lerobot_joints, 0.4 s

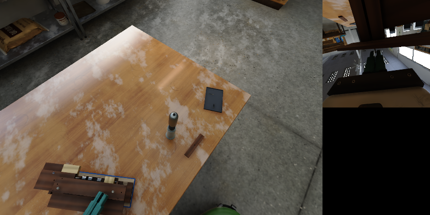R joints -114 49 102 46 -140 -99 128, 548 345 189, 64 -76 -10, 77 64 1, 6. Torso joints 576. Base. Head -24 62. Camera 501 169 718, 43 -19 -88, -41 -91 0
{"j1.pos": -114.2, "j2.pos": 48.5, "j3.pos": 102.5, "j4.pos": 46.2, "j5.pos": -140.0, "j6.pos": -99.2, "j7.pos": 127.7, "grip.pos": 6, "t1.pos": 575.5, "forward.pos": 0.0, "left.pos": 0.0, "turn_left.pos": 0.0, "pan.pos": -24.0, "tilt.pos": 62.0}

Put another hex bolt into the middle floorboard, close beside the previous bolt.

{"j1.pos": -114.2, "j2.pos": 48.3, "j3.pos": 102.5, "j4.pos": 46.2, "j5.pos": -139.9, "j6.pos": -99.1, "j7.pos": 127.7, "grip.pos": 0, "t1.pos": 575.5, "forward.pos": 0.0, "left.pos": 0.1, "turn_left.pos": 0.0, "pan.pos": -24.0, "tilt.pos": 61.9}
